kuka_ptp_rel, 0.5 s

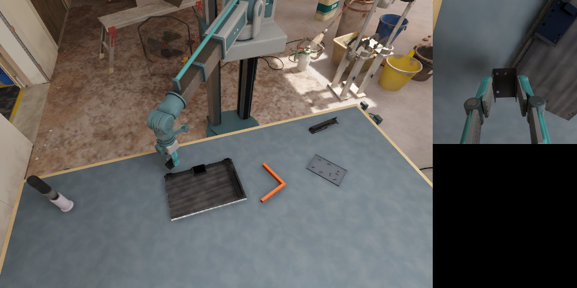R joints 41 83 136 136 0 -83 17, 599 -475 103, -1 0 -100, 84 54 0, 31. Torso joints 690. Base. Camera 1178 -421 909, -59 14 -79, 26 96 -3

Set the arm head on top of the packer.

PTP_REL {A1 -3.66, A2 0.36, A3 -10.6, A4 -10.6, A5 0.05, A6 -0.37, A7 -25.07}
GRIP(22.5)
